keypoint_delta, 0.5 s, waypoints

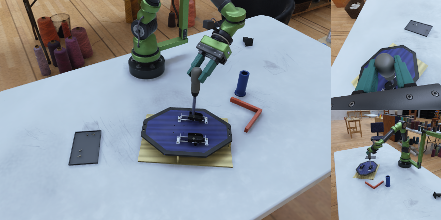R 94 524 721, -56 59 -58, -72 0 70, 34. Camera 768, -1 68 73, 100 1 0

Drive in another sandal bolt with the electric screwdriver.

R500499500493501507507501493
